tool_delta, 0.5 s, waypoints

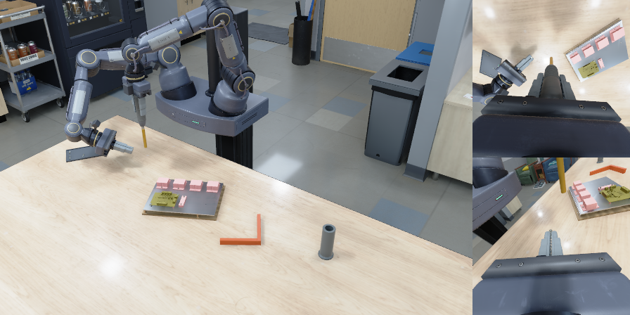R -439 919 1481, 93 36 -5, -12 17 -98, 2. L -362 718 1428, -2 100 0, 69 1 -72, 31. Base. Camera 1007, -1 54 84, 100 2 0

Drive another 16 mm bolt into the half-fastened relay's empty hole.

R526518530504527479498 L499455486501500501469 B500500500
